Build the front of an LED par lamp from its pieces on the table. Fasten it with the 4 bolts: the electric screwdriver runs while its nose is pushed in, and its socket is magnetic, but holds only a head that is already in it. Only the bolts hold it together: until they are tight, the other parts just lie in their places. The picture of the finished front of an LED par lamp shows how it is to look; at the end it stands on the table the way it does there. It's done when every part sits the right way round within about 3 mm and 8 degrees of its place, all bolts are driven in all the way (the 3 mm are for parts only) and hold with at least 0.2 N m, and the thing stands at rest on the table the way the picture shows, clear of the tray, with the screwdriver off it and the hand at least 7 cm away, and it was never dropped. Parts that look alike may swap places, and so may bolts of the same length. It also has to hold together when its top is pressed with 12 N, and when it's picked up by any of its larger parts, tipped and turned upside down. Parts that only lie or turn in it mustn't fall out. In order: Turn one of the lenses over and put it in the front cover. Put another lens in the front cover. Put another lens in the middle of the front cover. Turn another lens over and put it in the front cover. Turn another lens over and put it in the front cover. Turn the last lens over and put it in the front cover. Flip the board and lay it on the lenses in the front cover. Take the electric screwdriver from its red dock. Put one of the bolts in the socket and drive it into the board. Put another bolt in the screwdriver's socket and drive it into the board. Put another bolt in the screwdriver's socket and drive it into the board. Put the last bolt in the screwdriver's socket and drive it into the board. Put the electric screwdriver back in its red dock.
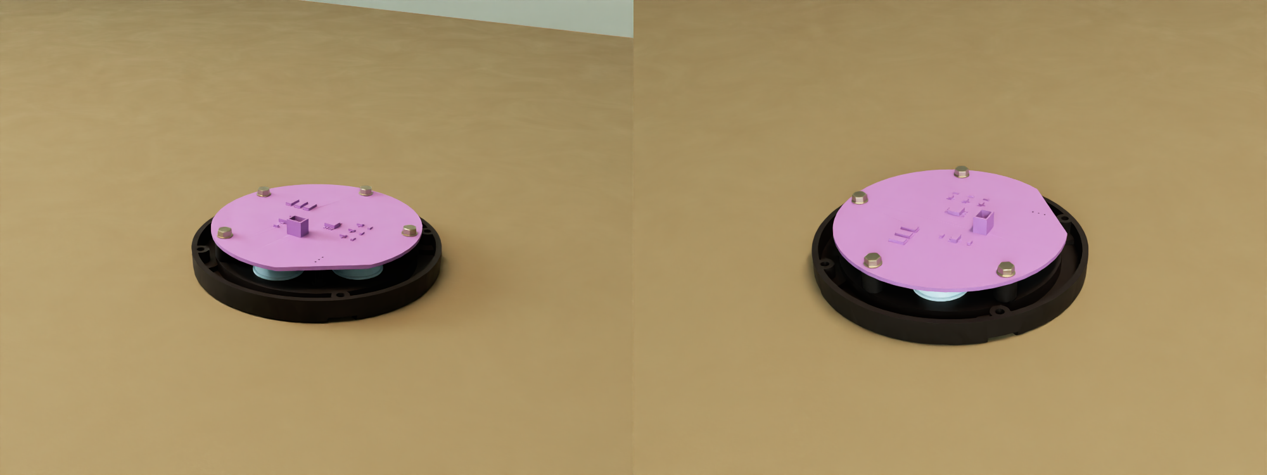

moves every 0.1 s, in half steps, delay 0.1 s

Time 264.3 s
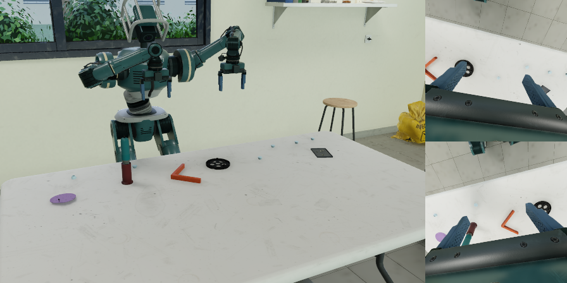C520 R434605691499600500591501542110e366579679 L522602729500600500590500543110e527544804

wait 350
R500496500 L500496500
R500486500 L500486500e500486500
R500472500 L500472500e500470500
R500460500e500460500 L500460500e500458500
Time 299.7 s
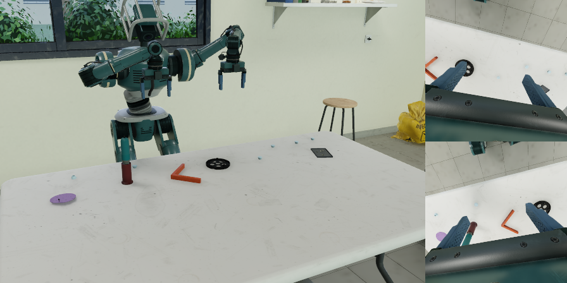C520 R434603691499600500591501542110e367577679 L522599729500600500590500543110e527543804

R500452500e500452500 L500452500e500450500
R500444500e500442500 L500442500e500442500
R500438500e500436500 L500436500e502434501
R500432500e500432500 L500434500e504430499
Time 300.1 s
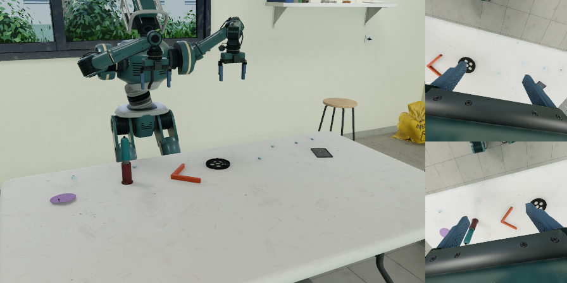C520 R434591691499600500591501542110e366567679 L522588729500600500590500543110e527532804

R500432500e501432498 L500434500e509426499
R500438500e499436496 L500438500e515428499
R500444500e499442496 L500444500e519430500
R500452500e500450494 L500452500e521436499
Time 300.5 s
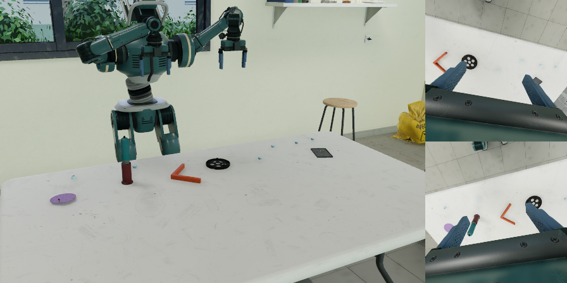C520 R434577691499600500591501542110e366552679 L522574729500600500590500543110e525519804

R500462500e500460494 L500462500e523444499
R500476500 L500476500e523458499
Le521474499
Re501502496
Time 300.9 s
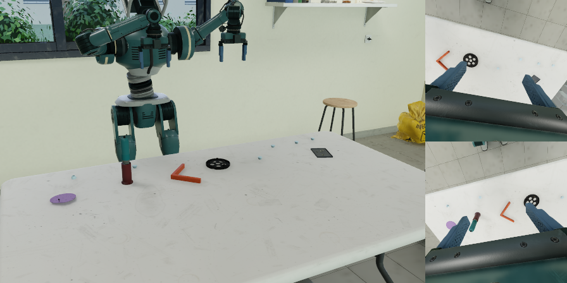C520 R434570691500600500591501542110e366543679 L522566729500600500590500543110e525510804

hold
hold
R500496500
hold
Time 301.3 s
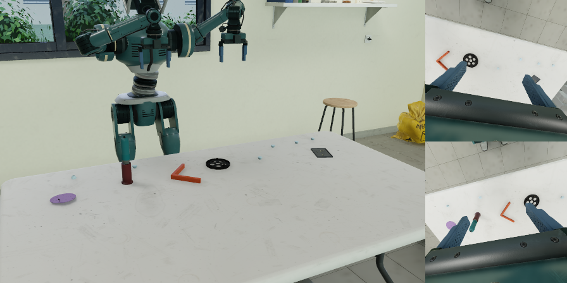C520 R434570691499600500591501542110e366544679 L522567729500600500590500543110e527509804

hold
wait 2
B502502500
B507506500
B514512500
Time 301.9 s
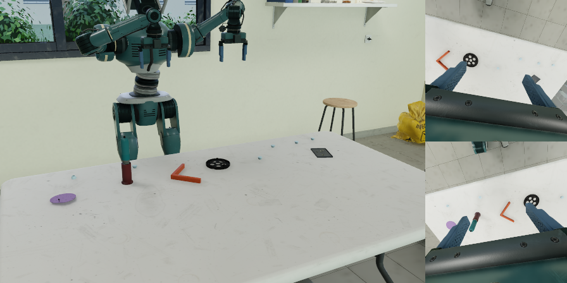C520 R435570691500600500591501542110e367543679 L522566728500600500590500543110e527509804

B522519500
B528524500
B533528500
B537532500
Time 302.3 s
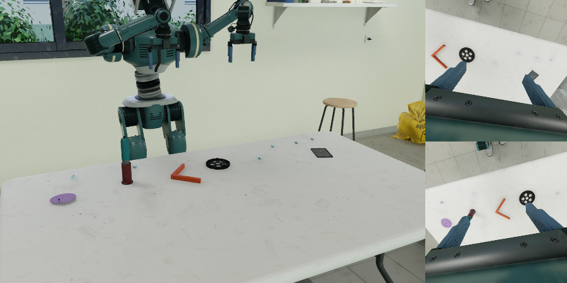C520 R447570685499600500591501542110e377543674 L535567723500600500590500543110e538509799

B539534500
B540535500
B540535501
B539534501
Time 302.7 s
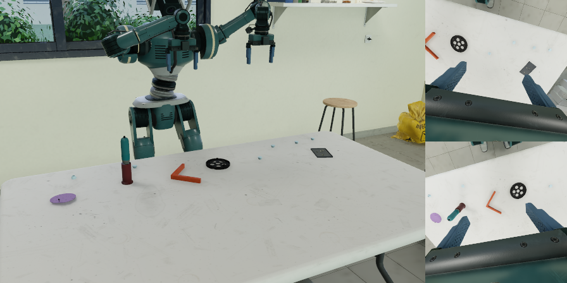C520 R468570676499600500591501542110e397543665 L556567714500600500590500543110e558509790

B536531500
B532528500
B527523500
B521518500
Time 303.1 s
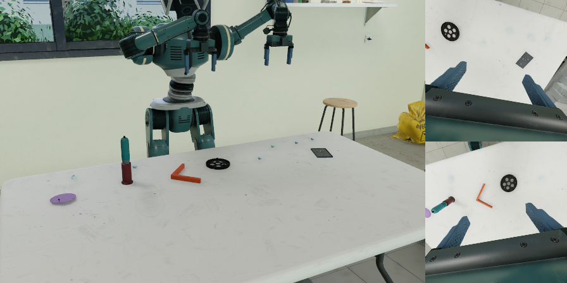C520 R487570668499600500591501542110e417543656 L574567706500600500590500543110e577509782

L497498501 B514512500
B507506500
hold
hold
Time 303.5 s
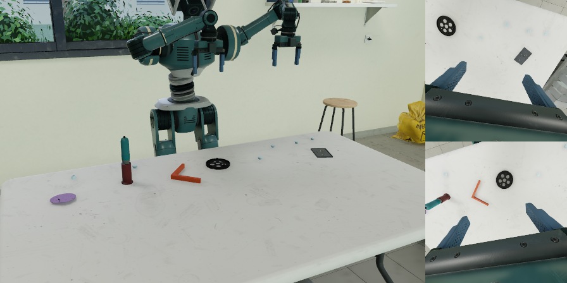C520 R493570665499600500591501542110e425543653 L581567703500600500590500543110e585509778

hold
hold
hold
hold
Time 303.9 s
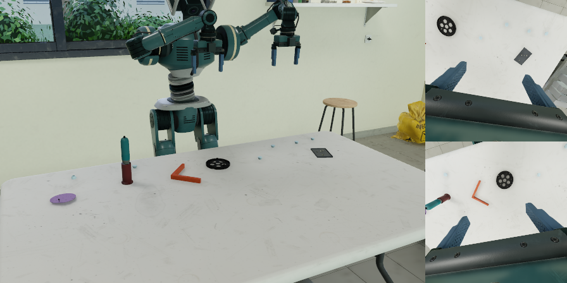C520 R493570665499600500591501542110e424543653 L580567703500600500590500543110e585509779

hold
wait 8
L502502501501500498500
L505504504499500496500
L508508507498498493500
